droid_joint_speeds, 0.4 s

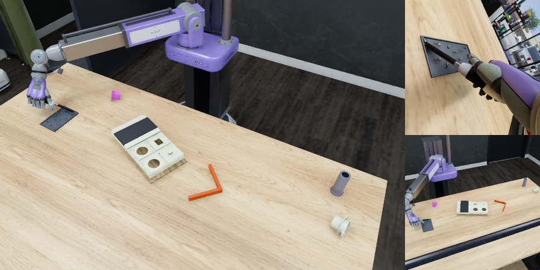R joints 36 87 262 32 -67 -80, 752 -399 28, 8 -17 -98, 84 55 -3, 0, tips 64 96 79, 21 45 87, 5 36 82, -11 35 78, -28 38 73. Torso joints 530. Base. Camera 1426 809 1021, -62 -33 -71, -48 88 1

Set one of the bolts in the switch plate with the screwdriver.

[0.00, -0.01, -0.008, 0.00, 0.00, 0.03, 1.00, 0.000, 0.000, 0.000, 0.000, 0.000, 0.000, 0.000, 0.000, 0.000, 0.000, 0.000, 0.000, 0.000, 0.000, 0.000, 0.000, 0.000, 0.000, 0.000]
